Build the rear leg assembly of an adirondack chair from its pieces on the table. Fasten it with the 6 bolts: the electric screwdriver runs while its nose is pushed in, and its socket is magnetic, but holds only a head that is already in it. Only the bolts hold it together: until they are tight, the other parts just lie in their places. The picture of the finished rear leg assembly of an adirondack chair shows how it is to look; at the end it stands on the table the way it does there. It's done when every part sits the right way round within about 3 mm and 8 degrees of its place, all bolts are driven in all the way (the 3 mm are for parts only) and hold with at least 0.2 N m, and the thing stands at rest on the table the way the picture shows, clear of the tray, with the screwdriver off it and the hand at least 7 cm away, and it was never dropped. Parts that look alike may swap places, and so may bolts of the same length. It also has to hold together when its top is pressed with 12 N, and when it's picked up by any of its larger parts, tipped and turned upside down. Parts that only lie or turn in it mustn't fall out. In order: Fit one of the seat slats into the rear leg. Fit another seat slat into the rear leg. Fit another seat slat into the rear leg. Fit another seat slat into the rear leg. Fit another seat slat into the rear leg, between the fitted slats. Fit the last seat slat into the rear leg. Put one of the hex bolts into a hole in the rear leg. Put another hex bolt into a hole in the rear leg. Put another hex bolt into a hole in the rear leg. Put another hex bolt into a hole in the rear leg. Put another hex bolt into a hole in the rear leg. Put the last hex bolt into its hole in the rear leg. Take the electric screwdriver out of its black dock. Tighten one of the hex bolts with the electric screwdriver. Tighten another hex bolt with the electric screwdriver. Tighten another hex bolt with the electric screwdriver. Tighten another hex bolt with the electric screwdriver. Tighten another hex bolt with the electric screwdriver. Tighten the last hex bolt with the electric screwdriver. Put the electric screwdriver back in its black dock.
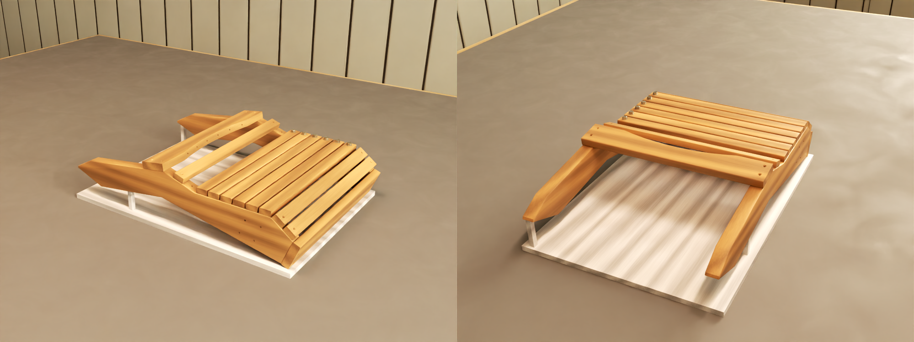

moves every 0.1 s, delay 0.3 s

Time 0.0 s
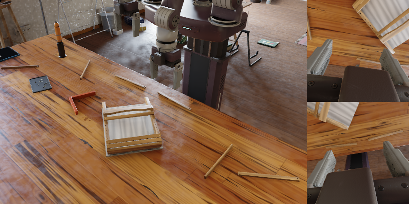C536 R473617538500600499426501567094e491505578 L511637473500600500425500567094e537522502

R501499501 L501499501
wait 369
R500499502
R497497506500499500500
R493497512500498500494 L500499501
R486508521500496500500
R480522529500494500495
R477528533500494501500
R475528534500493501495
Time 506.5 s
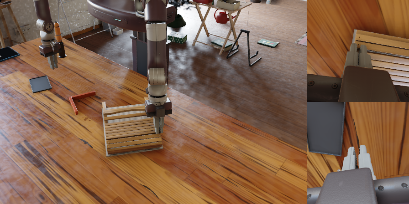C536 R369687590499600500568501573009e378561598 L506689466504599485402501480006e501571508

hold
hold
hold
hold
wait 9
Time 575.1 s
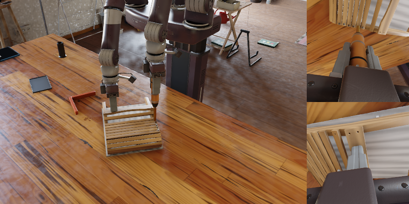C536 R459687497503599485481515597000e465578549 L502653484500600501480499598030e520534512

L500502502
L500503502
L499502502
L499502501
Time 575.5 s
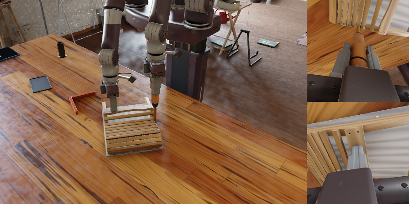C536 R459687497503599485481515597000e465578549 L502653484499600501480499598030e520534512

hold
L500502500
hold
L500503501
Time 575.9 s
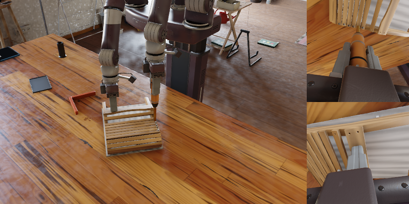C536 R459687497503599485481515597000e465578549 L502653484500600500480500598030e519534512

hold
hold
hold
hold
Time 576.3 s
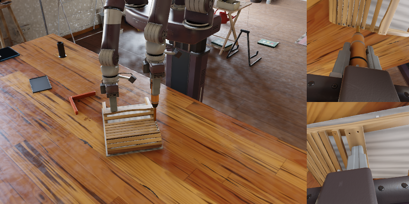C536 R459687497503599485481515597000e465578549 L502654484500600501480499598030e519535511

hold
hold
hold
L500502501
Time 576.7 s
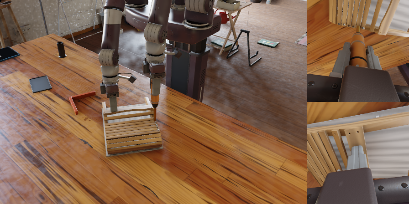C536 R459687497503599485481515597000e465578549 L502654484500600500480499598030e519535511

hold
hold
L500502501
L500503501
